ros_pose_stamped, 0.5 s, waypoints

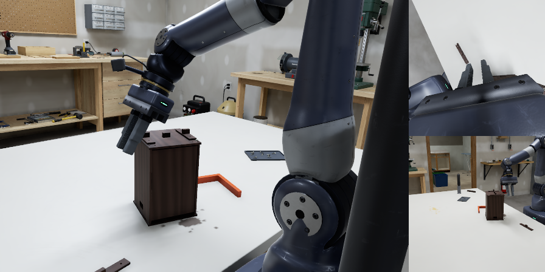R 419 109 215, 9 47 -88, 98 -18 1, 22. Base. Camera -124 472 436, 65 -71 -29, -72 -69 6
pose: {position: {x: 0.4194, y: 0.1086, z: 0.2153}, orientation: {x: -0.743, y: -0.622, z: -0.192, w: 0.156}}
gripper: {position: 0.0216}
base: {forward: 0.0000, left: 0.0000, turn_left: 0.000}

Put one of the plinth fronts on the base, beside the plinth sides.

pose: {position: {x: 0.3521, y: 0.2145, z: 0.0543}, orientation: {x: -0.679, y: -0.734, z: -0.002, w: 0.003}}
base: {forward: 0.0000, left: 0.0001, turn_left: 0.000}
